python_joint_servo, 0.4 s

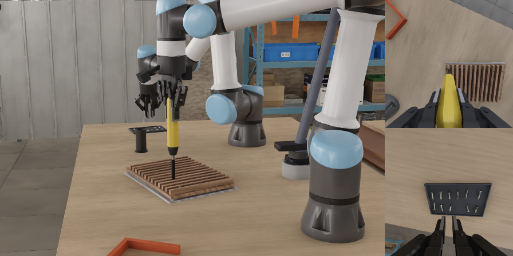R joints -47 6 133 150 104 31, 420 -695 80, -5 -30 -95, 98 17 -10, 12. L joints 18 -9 112 103 90 40, 416 162 255, 0 -1 -100, 37 -93 1, 29. Camera 569 1569 539, -14 -96 -23, -99 15 0
right.servo_j([-0.816, 0.105, 2.323, 2.620, 1.815, 0.541])
right.gripper.move(0.012)
left.servo_j([0.318, -0.152, 1.951, 1.803, 1.572, 0.694])
left.gripper.move(0.029)

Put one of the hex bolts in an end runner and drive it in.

right.servo_j([-0.938, 0.193, 2.266, 2.721, 1.745, 0.550])
left.servo_j([0.319, -0.152, 1.947, 1.799, 1.573, 0.695])
left.gripper.move(0.019)
